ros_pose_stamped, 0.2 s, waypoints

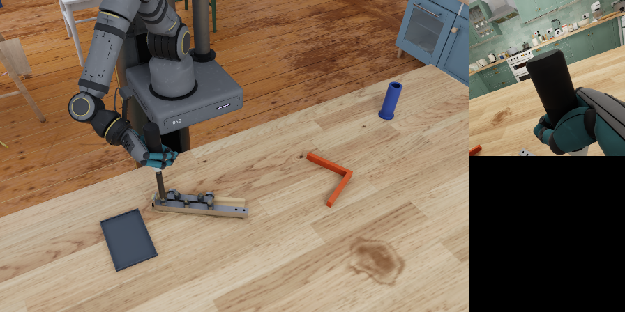R 461 -163 184, 28 86 -42, 94 -33 -6, 0, tips 12 39 101, 18 38 103, 4 37 102. Base. Camera 1116 -384 846, -62 36 -70, 49 87 1
pose: {position: {x: 0.4614, y: -0.1628, z: 0.1836}, orientation: {x: -0.696, y: -0.472, z: -0.427, w: 0.331}}
gripper: {position: 0.0000}
thumb: {thumb_x: 0.0121, thumb_y: 0.0388, thumb_z: 0.1013}
index: {index_x: 0.0176, index_y: 0.0379, index_z: 0.1026}
middle: {middle_x: 0.0040, middle_y: 0.0369, middle_z: 0.1021}
base: {forward: 0.0000, left: 0.0000, turn_left: 0.000}

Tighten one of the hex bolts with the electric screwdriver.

pose: {position: {x: 0.4615, y: -0.1642, z: 0.1813}, orientation: {x: -0.697, y: -0.472, z: -0.426, w: 0.330}}
thumb: {thumb_x: 0.0231, thumb_y: 0.0618, thumb_z: 0.0882}
index: {index_x: 0.0147, index_y: 0.0110, index_z: 0.0822}
middle: {middle_x: 0.0042, middle_y: 0.0309, middle_z: 0.0981}
